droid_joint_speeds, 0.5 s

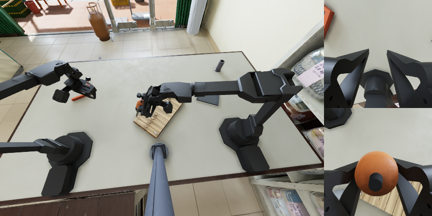R joints 75 18 87 -1 37 1, 207 77 157, 17 59 -79, 96 -27 0, 38. L joints 28 -14 120 0 74 -1, 302 342 149, 1 0 -100, -48 -88 -1, 34. Head -6 60. Camera -94 -7 652, 50 -5 -87, -10 -100 0

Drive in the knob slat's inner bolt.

[0.02, 0.14, -0.29, 0.02, 0.32, -0.02, 0.50, 0.00, 0.00, 0.00, 0.00, 0.00, 0.00, 0.49, 0.00, 0.00]
